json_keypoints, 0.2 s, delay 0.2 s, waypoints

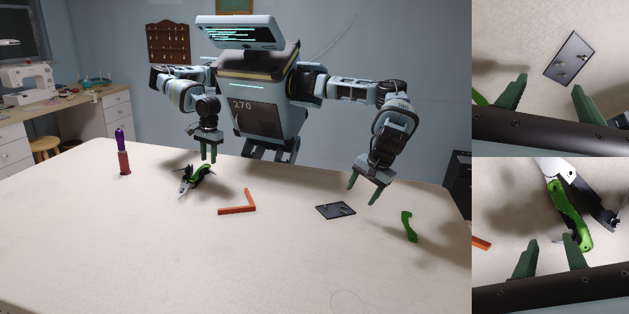R 478 9 106, 1 -3 -100, -9 -100 3, 38. L 426 570 94, -10 -26 -96, -29 -92 27, 70. Base. Camera 1366 670 601, -78 -47 -40, -52 86 0
{"right": {"points": [476.5, 12.3, 226.4, 480.6, 38.2, 105.7, 475.6, -19.8, 107.2]}, "left": {"points": [437.4, 600.3, 209.4, 412.5, 528.5, 106.2, 438.8, 610.8, 81.7]}, "base": [0.0, 0.0, 0.000]}

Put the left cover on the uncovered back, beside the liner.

{"right": {"points": [476.3, 12.7, 226.4, 480.6, 38.2, 105.6, 475.5, -19.8, 107.2]}, "left": {"points": [416.9, 676.1, 213.9, 417.6, 624.1, 98.3, 408.1, 705.0, 90.8]}, "base": [0.2, 0.7, -0.001]}
